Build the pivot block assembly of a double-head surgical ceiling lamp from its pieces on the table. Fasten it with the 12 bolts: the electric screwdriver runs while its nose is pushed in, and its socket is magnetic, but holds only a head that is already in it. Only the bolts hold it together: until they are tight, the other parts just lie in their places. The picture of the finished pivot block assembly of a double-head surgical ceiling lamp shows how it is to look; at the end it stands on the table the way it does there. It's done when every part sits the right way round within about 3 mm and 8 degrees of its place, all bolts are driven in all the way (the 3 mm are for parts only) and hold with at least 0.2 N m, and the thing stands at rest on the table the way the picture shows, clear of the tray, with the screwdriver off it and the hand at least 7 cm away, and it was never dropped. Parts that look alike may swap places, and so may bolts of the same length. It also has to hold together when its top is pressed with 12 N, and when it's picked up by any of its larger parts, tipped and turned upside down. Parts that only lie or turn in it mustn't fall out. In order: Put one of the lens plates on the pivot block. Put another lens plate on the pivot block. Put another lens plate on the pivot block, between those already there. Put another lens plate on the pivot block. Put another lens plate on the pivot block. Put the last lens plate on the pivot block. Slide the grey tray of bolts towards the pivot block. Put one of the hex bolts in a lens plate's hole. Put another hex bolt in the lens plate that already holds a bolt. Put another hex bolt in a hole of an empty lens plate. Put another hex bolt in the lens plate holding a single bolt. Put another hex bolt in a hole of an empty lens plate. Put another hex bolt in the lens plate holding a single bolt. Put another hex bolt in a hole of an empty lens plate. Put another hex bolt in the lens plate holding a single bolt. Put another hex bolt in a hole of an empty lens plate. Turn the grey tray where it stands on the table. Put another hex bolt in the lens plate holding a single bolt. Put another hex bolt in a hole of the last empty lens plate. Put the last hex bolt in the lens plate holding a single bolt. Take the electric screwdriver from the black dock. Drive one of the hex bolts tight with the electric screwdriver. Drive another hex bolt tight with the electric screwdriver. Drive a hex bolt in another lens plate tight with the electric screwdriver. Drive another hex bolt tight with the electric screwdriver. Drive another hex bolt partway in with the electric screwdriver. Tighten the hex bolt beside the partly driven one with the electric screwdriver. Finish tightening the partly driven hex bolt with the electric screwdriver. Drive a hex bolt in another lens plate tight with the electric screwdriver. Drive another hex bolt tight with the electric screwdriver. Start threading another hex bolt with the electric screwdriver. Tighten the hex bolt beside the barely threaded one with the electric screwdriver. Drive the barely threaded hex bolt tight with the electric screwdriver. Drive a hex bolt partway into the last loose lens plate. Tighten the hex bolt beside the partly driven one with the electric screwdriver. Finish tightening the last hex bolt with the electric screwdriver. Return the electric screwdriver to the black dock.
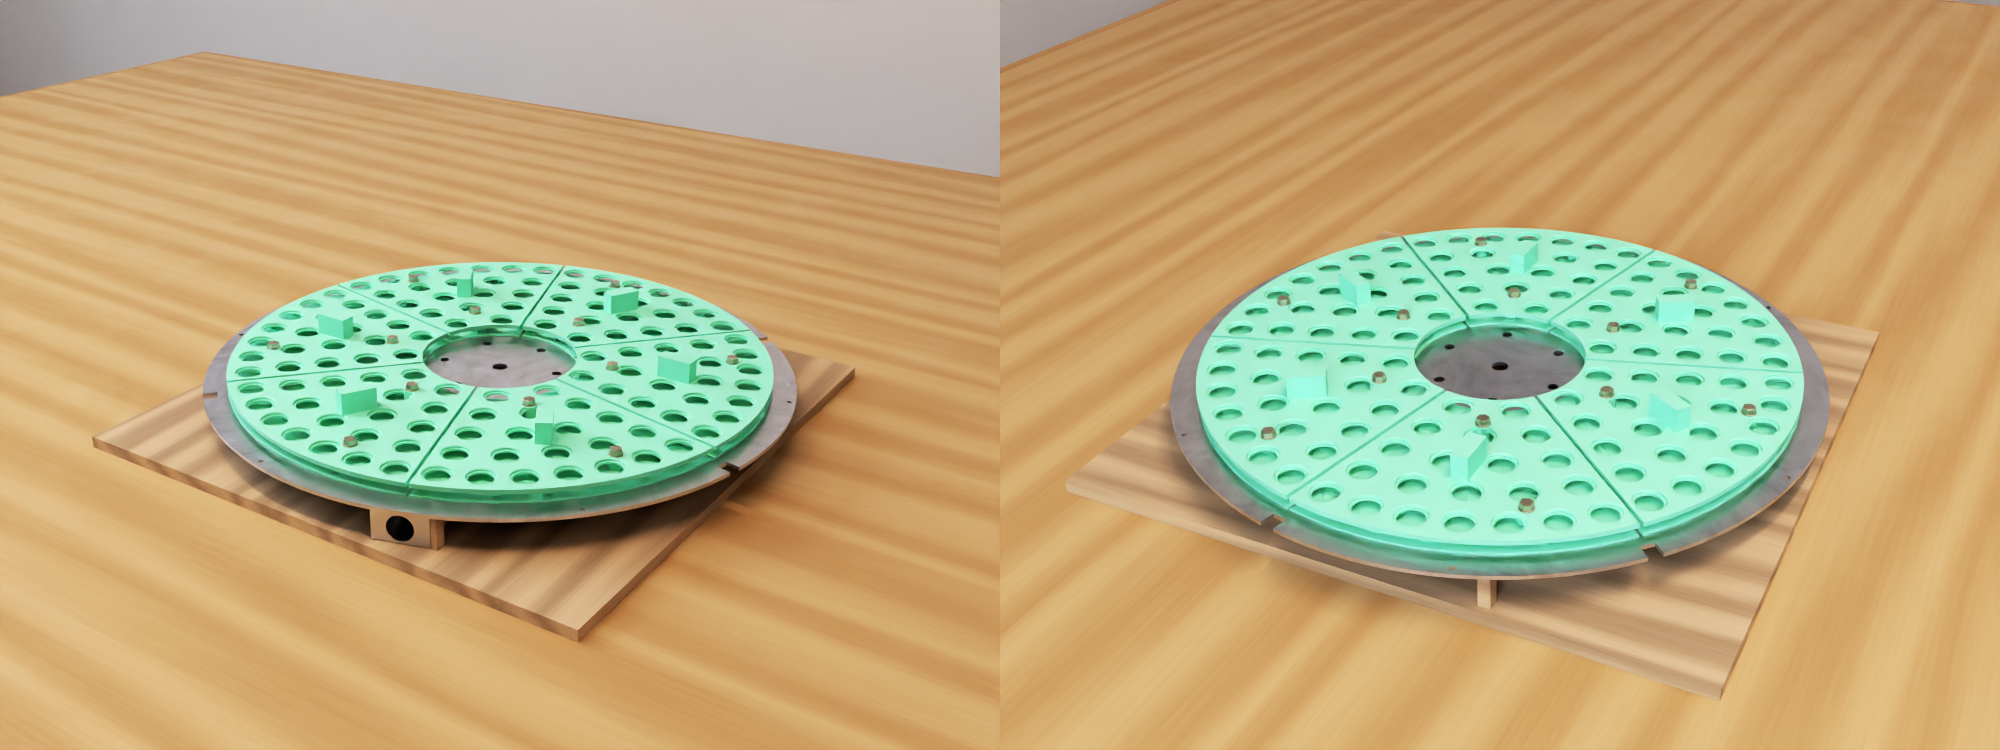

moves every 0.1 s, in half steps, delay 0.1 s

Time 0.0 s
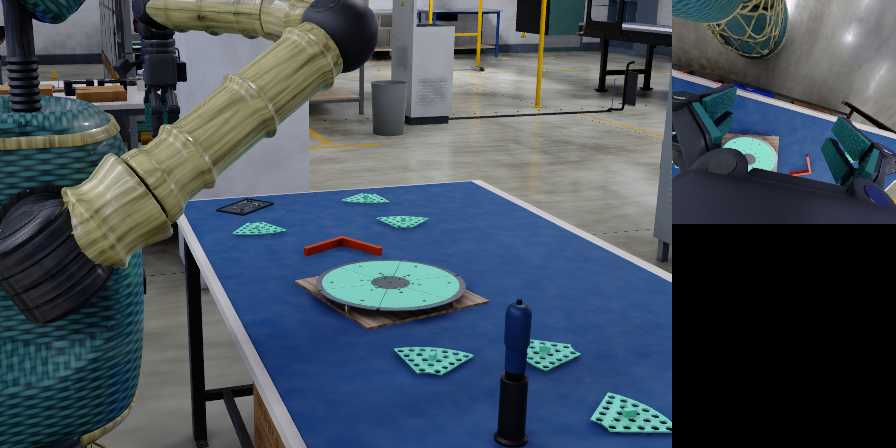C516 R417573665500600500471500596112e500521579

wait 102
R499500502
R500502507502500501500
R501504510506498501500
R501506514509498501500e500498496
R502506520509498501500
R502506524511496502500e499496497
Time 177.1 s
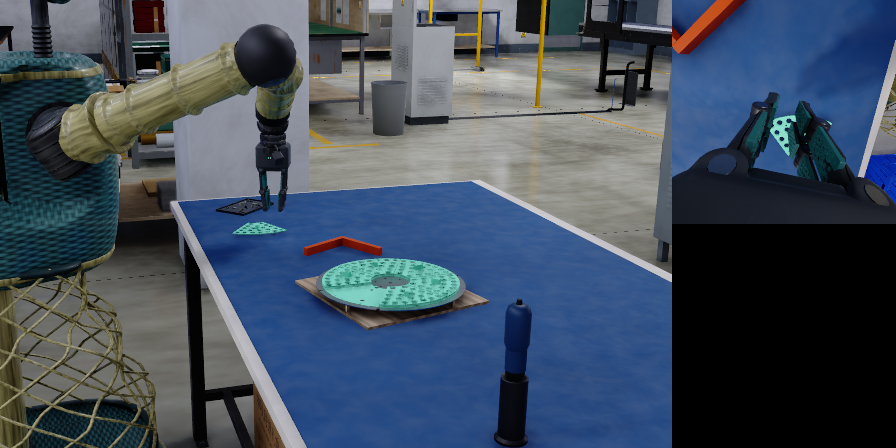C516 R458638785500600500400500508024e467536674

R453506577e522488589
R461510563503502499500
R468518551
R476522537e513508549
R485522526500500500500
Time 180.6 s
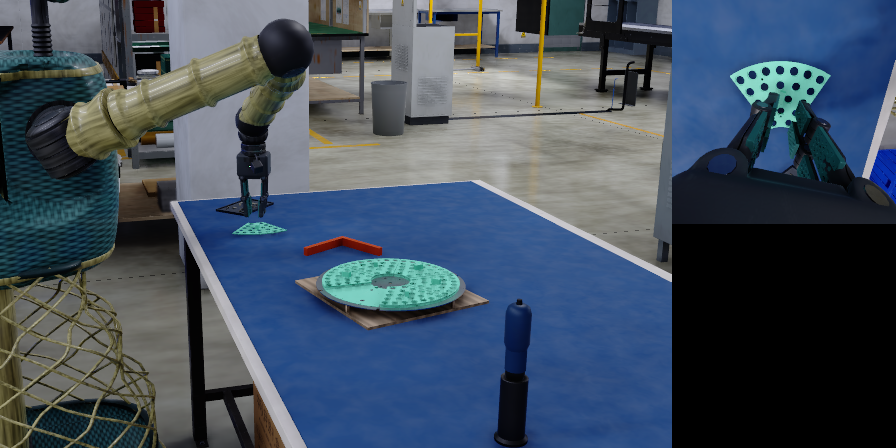C516 R447648802500600500400500508024e474537698

R506512501500502500500
R509518501
R506518501500502500500
R504518500
R503516499
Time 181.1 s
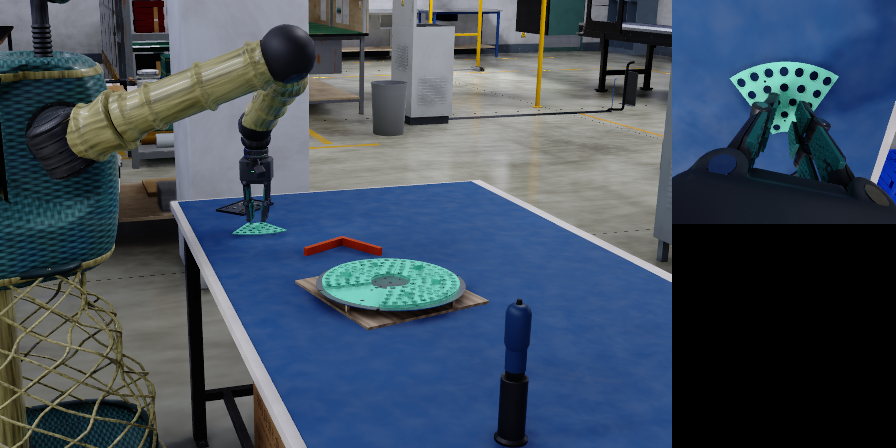C516 R448652803500600500400500510024e475540699

R502514501
R499508502
R499504502
R500502500
hold
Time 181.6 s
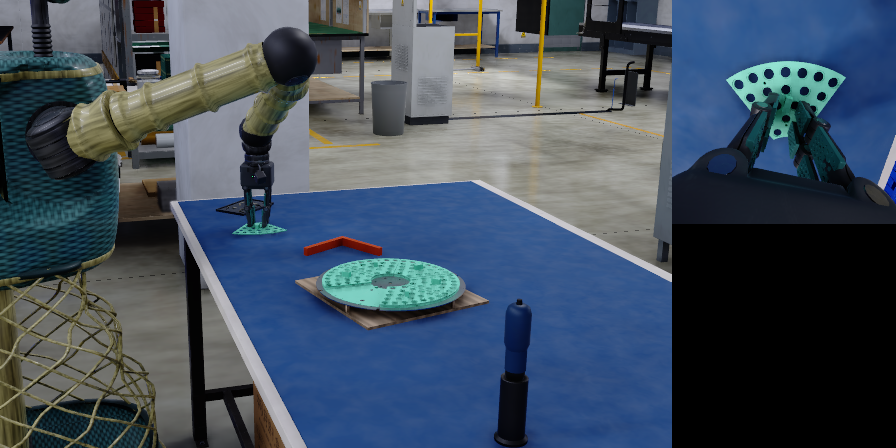C516 R449654803500600500400500510024e475541700

R500500500500500500476
hold
hold
hold
hold
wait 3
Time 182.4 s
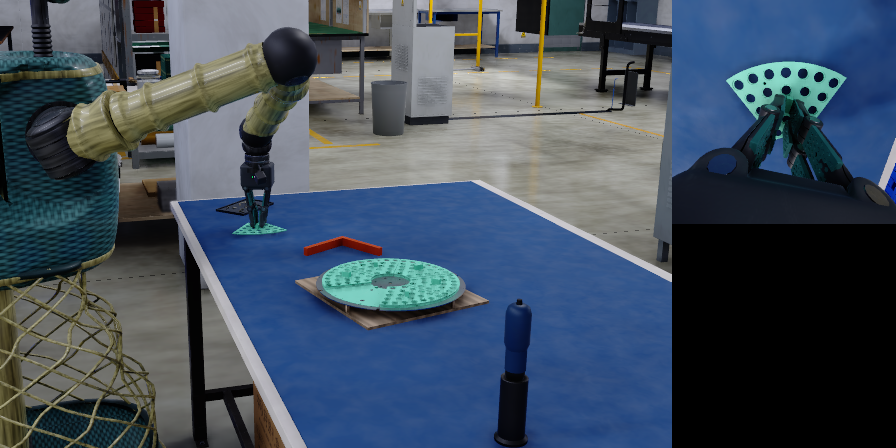C516 R449654803500600500400500510007e475541700

hold
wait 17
R500494500
R500488500
R499476502e497494489
R499462502
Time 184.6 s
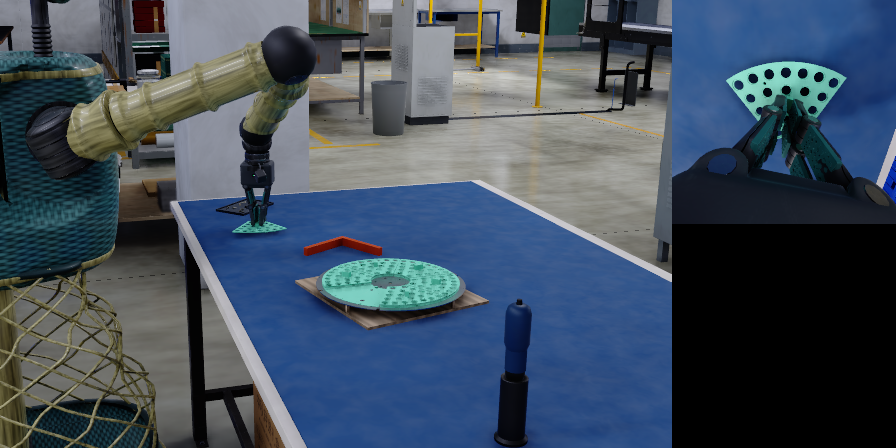C516 R449652803500600500400500510007e475540699

R503454495500502500500
R505452487
R511452474499506502500e485482454
R519454463499508502500
R527462449500510500500
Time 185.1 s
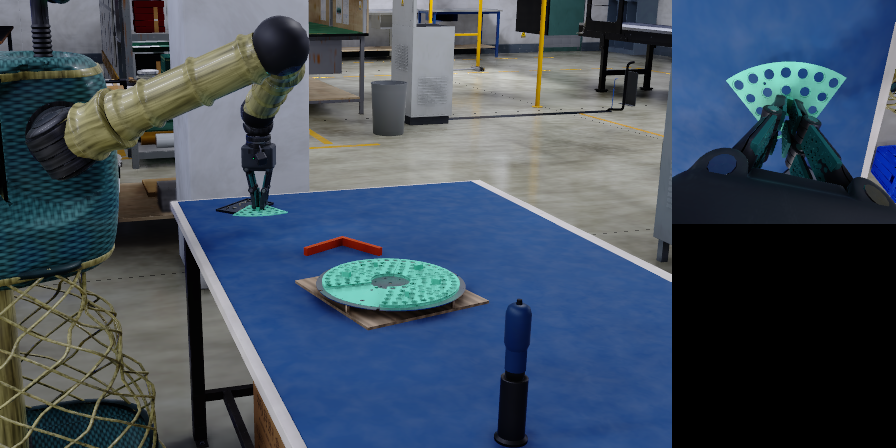C516 R451639797500600501401499514007e471534688

R532472437500514500500e477498420
R538484423499516502500
R544494412497518501500e474518402
R547498407498520499500
R548498405498520499500e464522398
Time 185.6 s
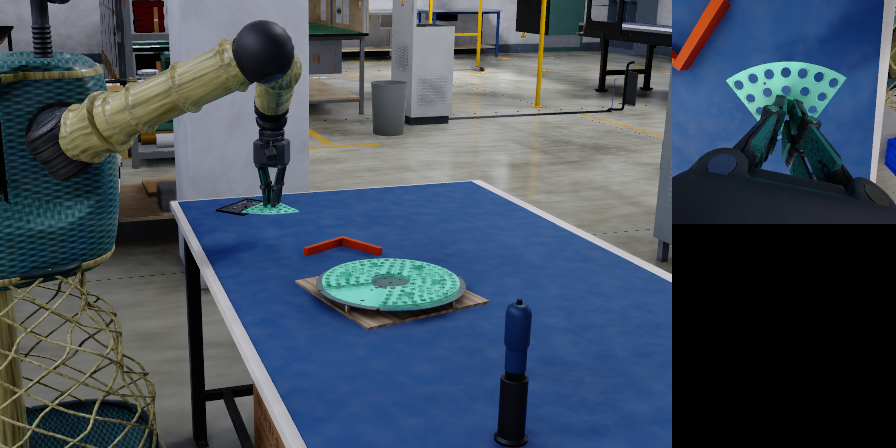C516 R462635776499600501404499529007e463537663

R547496407498518499500
R548500405498520499500e456530405
R549500403498520499500
R547500402497520501500e452538412
R549498403497520501500
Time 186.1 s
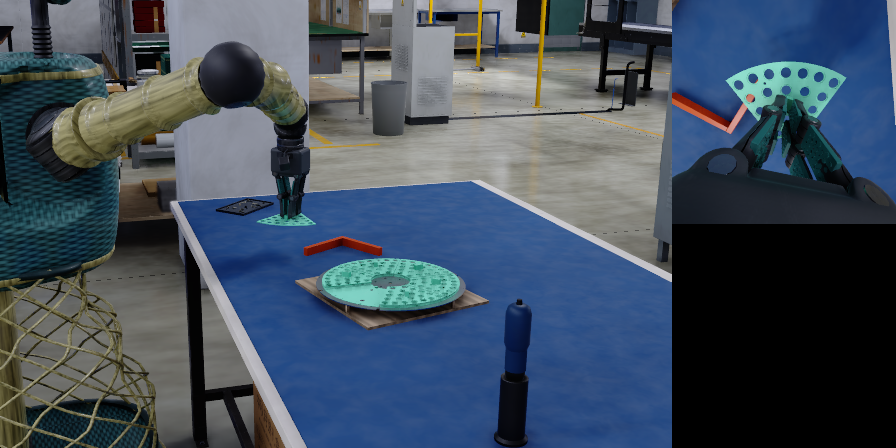C516 R475635750499600501411498546007e451546636

R548500405498520499500
R548500405498520499500e451542428
R546500404498520499500
R550500402497520501500
R547500402497518501500e451546444
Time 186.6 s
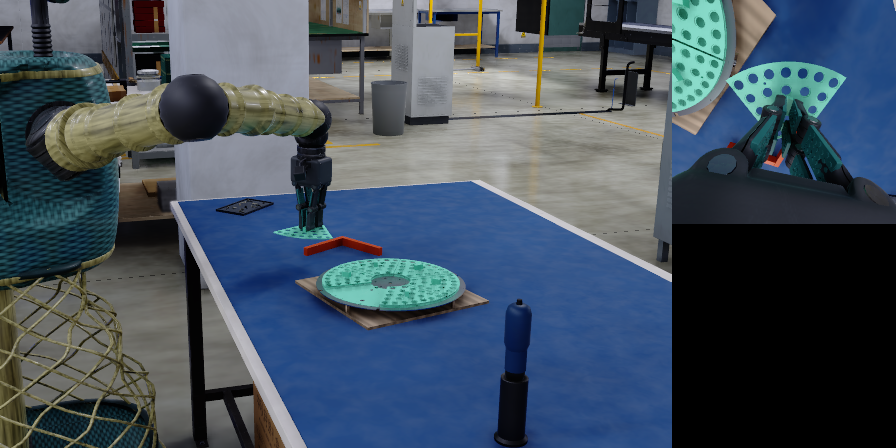C516 R488635724499600501421498562007e437557617

R546500404498518499500
R547500402498520499500
R550498402498520499500
R550500402497520498500
R547500402496520500500
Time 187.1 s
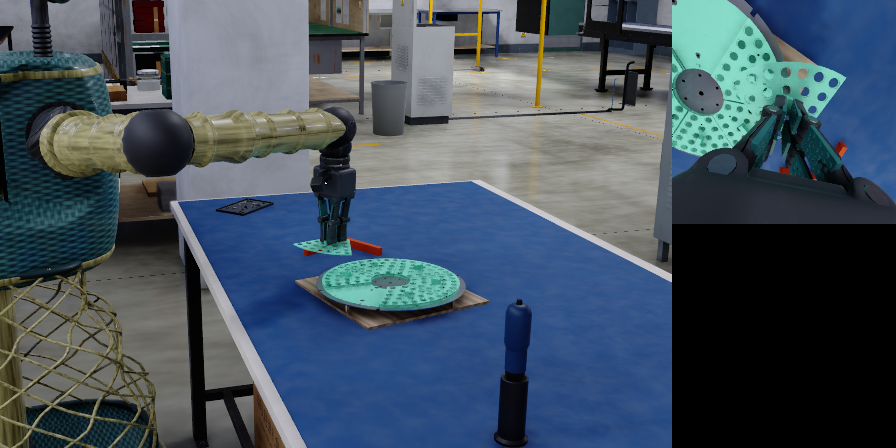C516 R501635697499600502433498574007e424569605

R546500404497520501500
R545502410498518499500
R541508417498518499500
R533512431498514499500
R528516444498512499500
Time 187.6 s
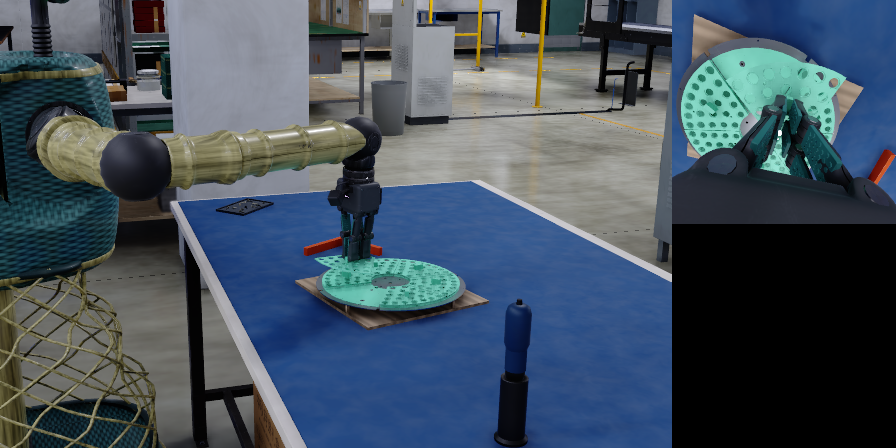C516 R512637674498600502446497584007e417577600

R521520459497508498500
R515524474498506499500
R508524486
R502522497
R499518502
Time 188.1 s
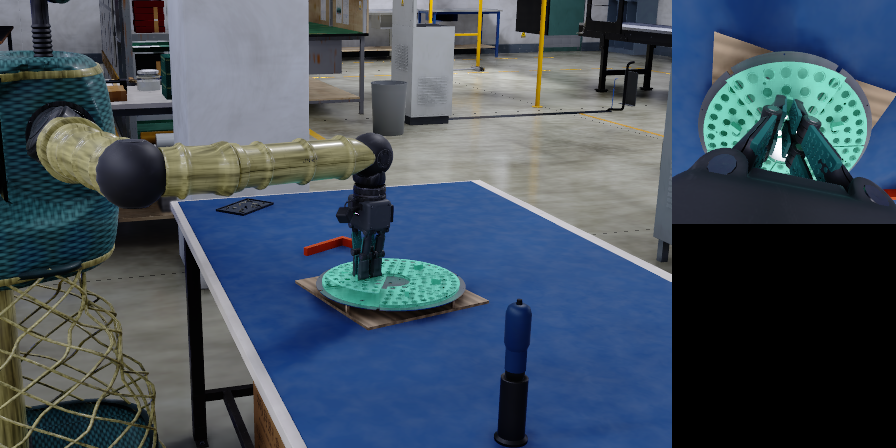C516 R515643667499600501450498587007e417578599

R499512502
R499508502
hold
R499500502
hold
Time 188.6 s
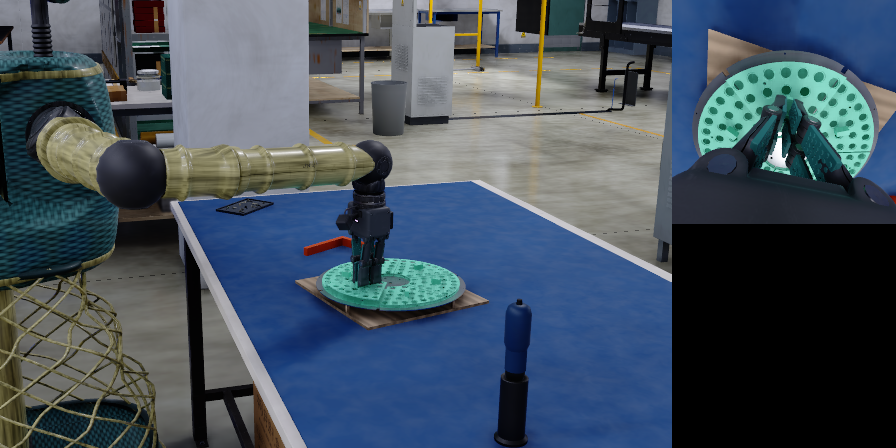C516 R515646667499600501450498587007e417579599

hold
hold
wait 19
R499500502
R499502502
R500502500
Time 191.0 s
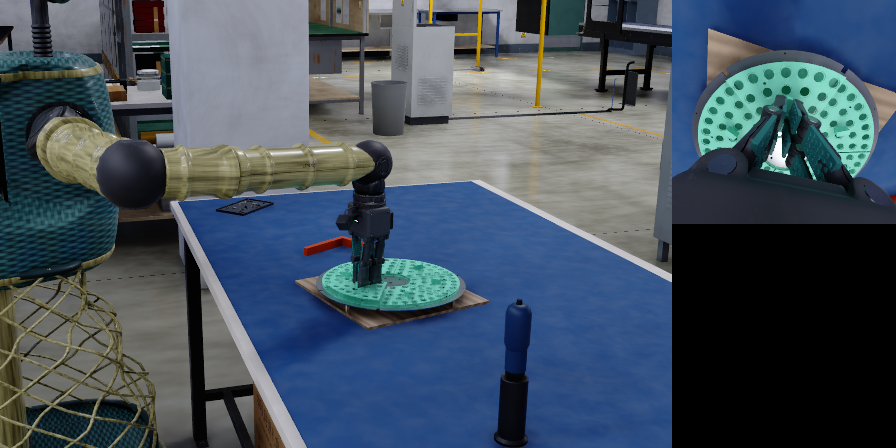C516 R515646667499600501450498587007e417579599

R500504500499500497500
R500504500
R499504502
R499504502
R499504502
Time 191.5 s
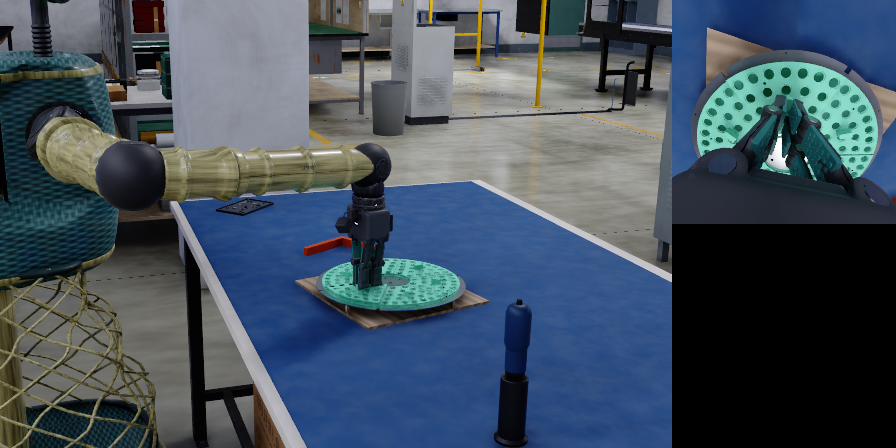C516 R515647667500600501450499587007e417579599

R499502502
R497502501
hold
hold
hold
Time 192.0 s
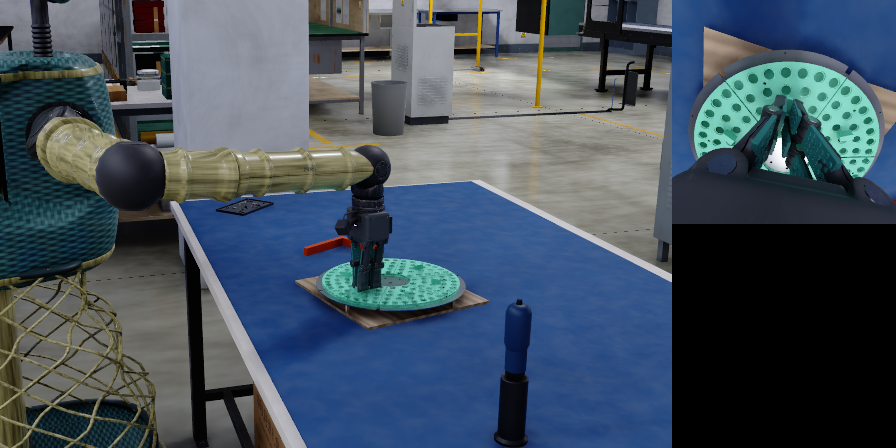C516 R515648667500600501450499587007e416579599

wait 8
R500500500500500500515
R500500500500500500513
hold
R499498502
R499496502500500500504
R499494502
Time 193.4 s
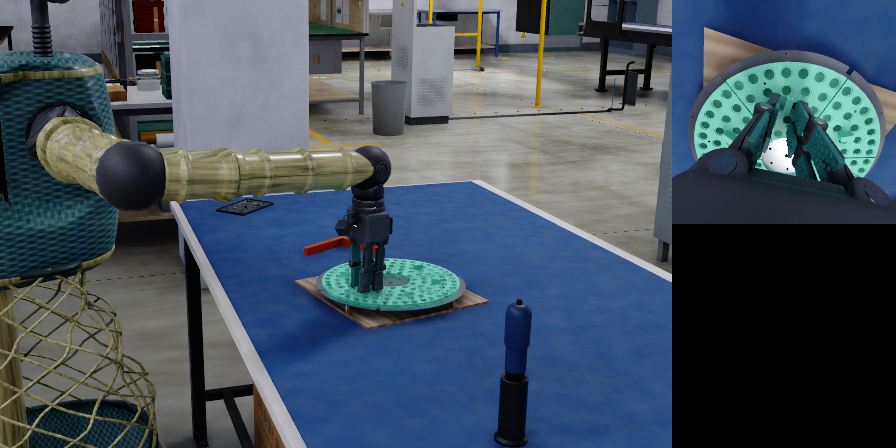C516 R515648667500600501450499587020e416579599

R499490502
R499484502
R499478502
R501472503
R499470502
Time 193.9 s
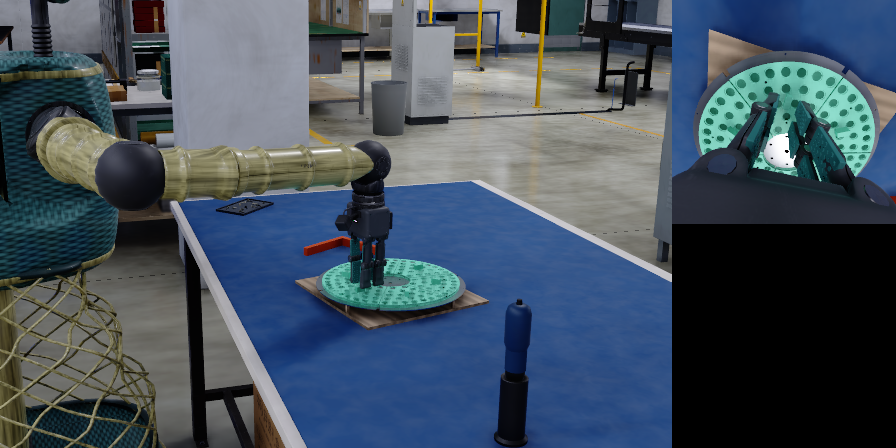C516 R515645667500600501450499587024e416579599

R499472502
R499478502
R500484500
R500490500
R499496502
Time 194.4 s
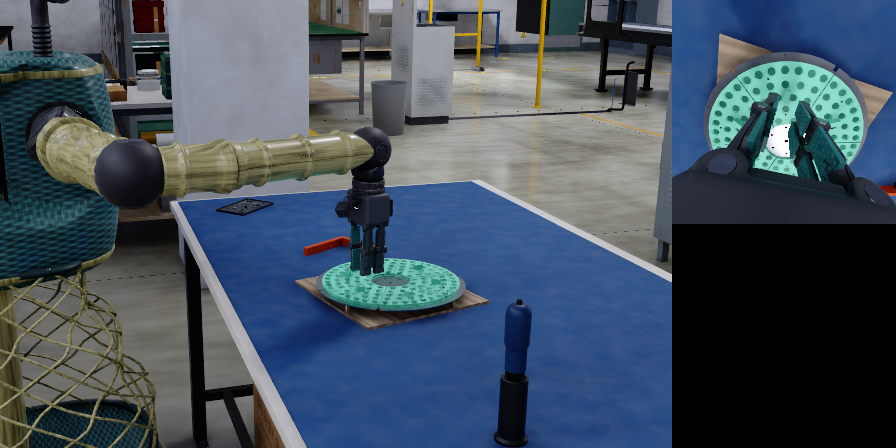C516 R515639667500600501450499587024e416578599

hold
hold
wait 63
R498498503
R494498510e502506501
R491498520500500500505
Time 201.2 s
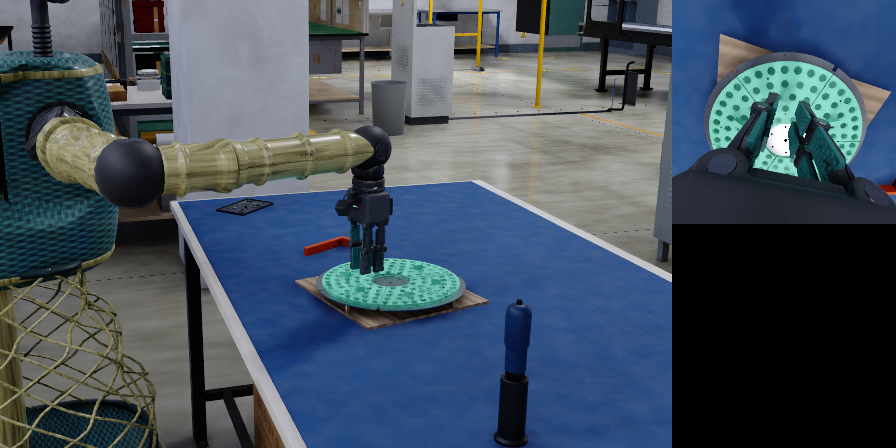C516 R515639668500600501450499587024e416579599

R485498533500498500500
R480494546500496500505
R471498562500496500500
R466498575500494500506
R460496585500494500500
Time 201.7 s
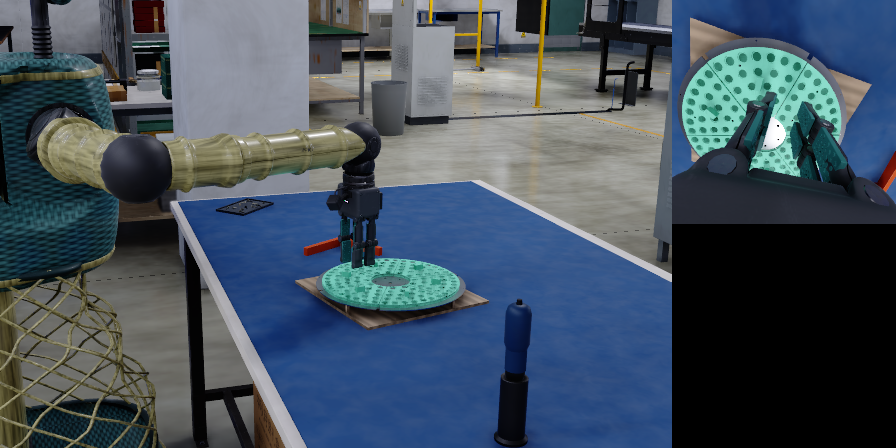C516 R509639682500600501447499585037e420575601

R456496592500494500504e528476519
R454498596500492500500
R454500596502492501505
R456498597502494501500
R456496597502494501504
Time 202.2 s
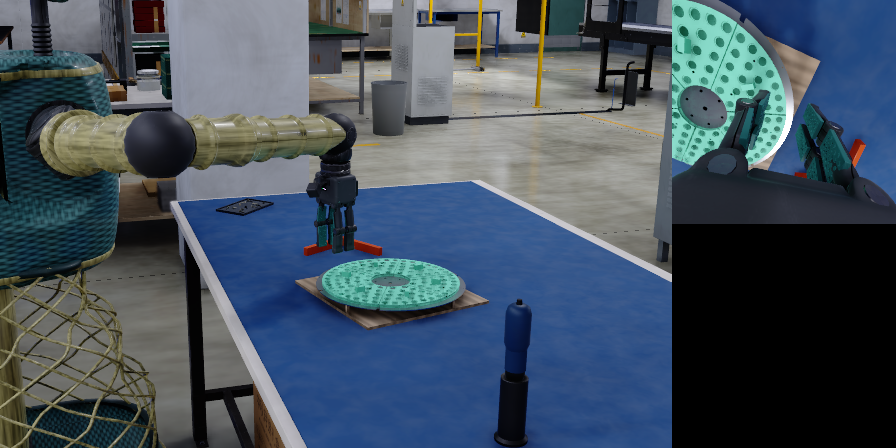C516 R497638707500600500442500582046e429565609

R456496597502492501500
R457496595502492501505
R457496595502492501500e547460555
R454498596502494501504
R454498596501494498500e550462566
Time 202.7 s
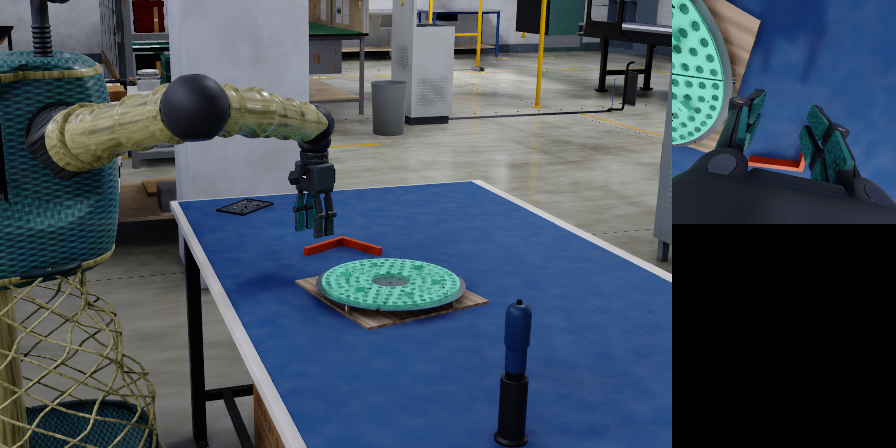C516 R485638733500600500437500578061e442553624

R454498596501492498505
R456498597502492501500
R456496597502494501504e550464582
R456496597502494501500
R456498597502492501504
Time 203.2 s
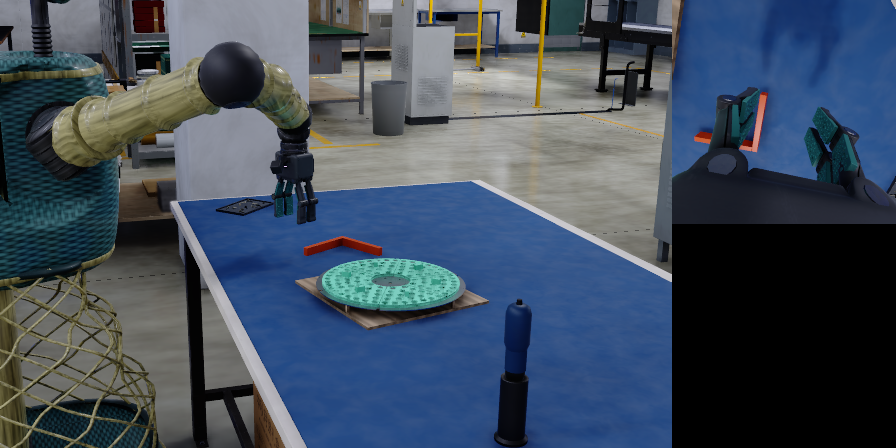C516 R473637758500600500432500573071e456542646

R456498597502492501500e543472594
R455498599502492501505
R457498595502492501500e534478598
R457496595502494501504
R456496597502494501500e529482602
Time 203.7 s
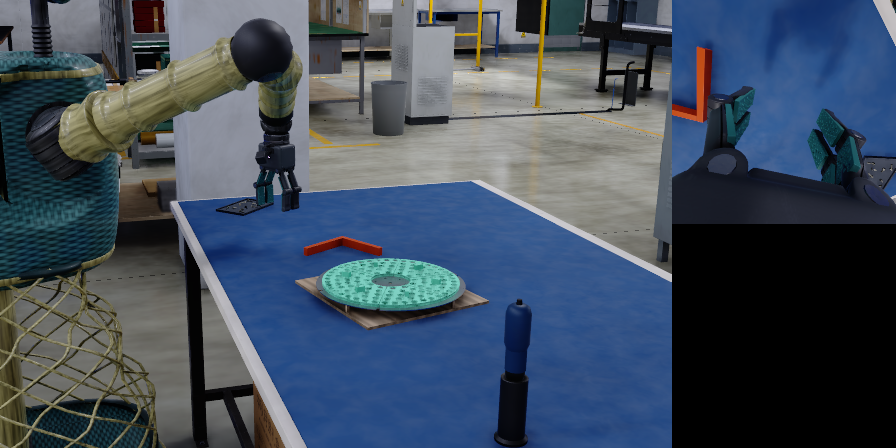C516 R460637784500600500427500568086e466534673

R456496600503492499504
R456498600503492499500e520488606
R455498599500494500505
R458496596502494501500e511494605
R457494598502492501503e506498601
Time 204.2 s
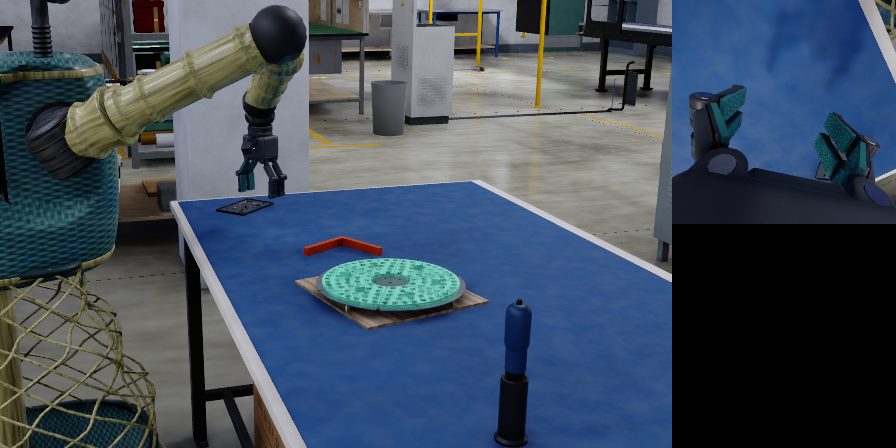C516 R449636810500600500423500563096e471529703

R458498596502492501500
R458500596503492499505e499500601
R457498595503494499500e498504600
R458498593500494500504
R460502585500494500500e489508591
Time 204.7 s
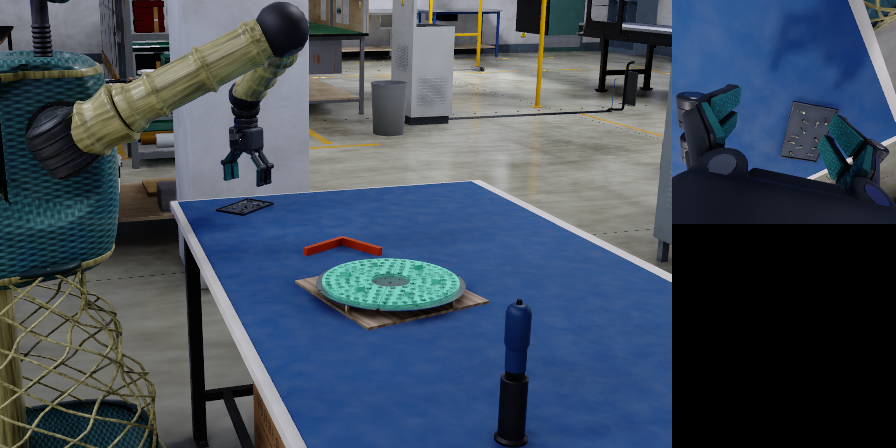C516 R437636836500600499419500558111e469529731

R464504574503494499500
R473508558
R478508545502496501500e494512547
R485512533
R492514521
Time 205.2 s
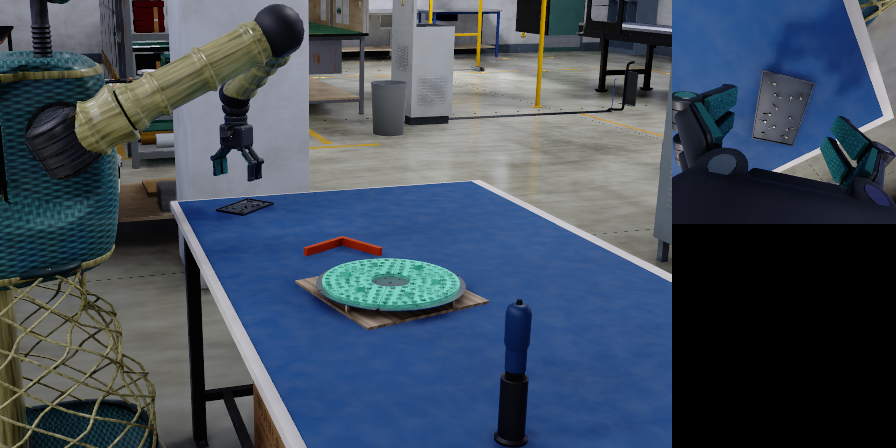C516 R430638851499600500416500555110e467532747

R495514509
R497514501
R501512498
R500508500
R500504500
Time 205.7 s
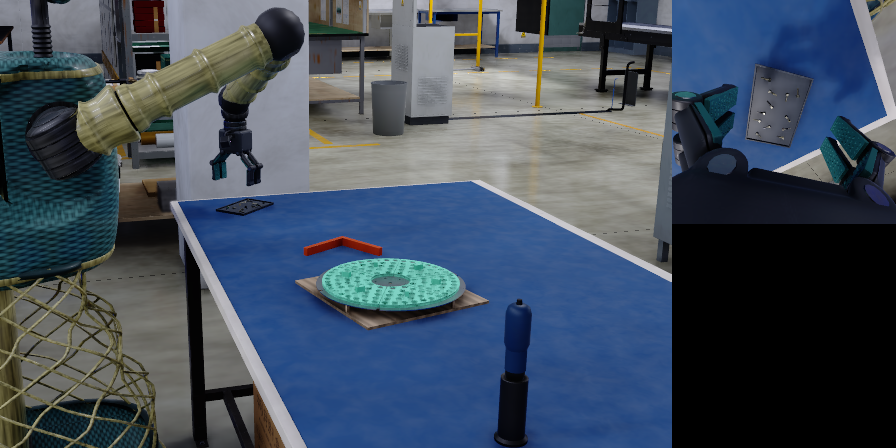C516 R429641852499600500416499555110e467533749

R500502500
hold
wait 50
R500502500
R501508503500498500500e503510502
R504514505
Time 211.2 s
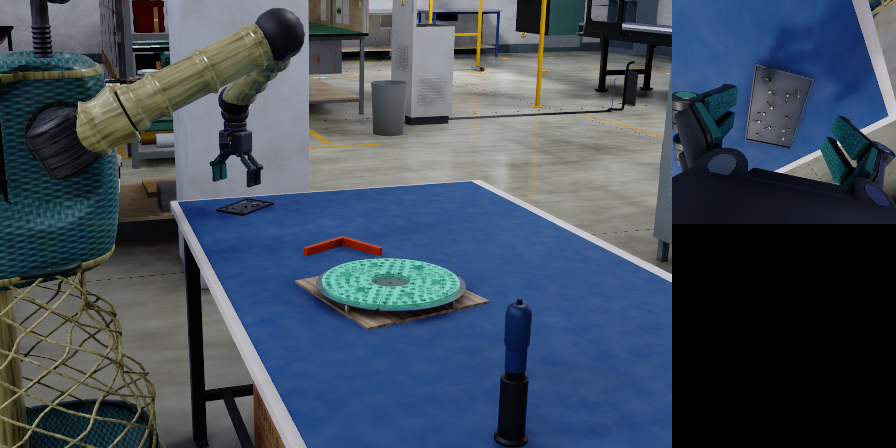C516 R430642852499600500416499554110e467534750

R508522507500498500500
R511528509
R512532511500498500500e508524514
R514534512501496498496
R512534511501496498500
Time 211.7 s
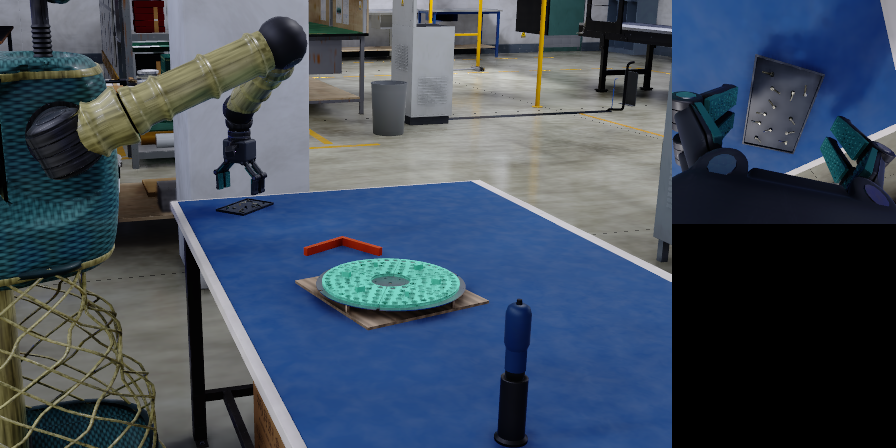C516 R433650855500600500415500553110e469539753

R508534509e505526512
R509530508500498500500
R509524505
R503518502
R500514500
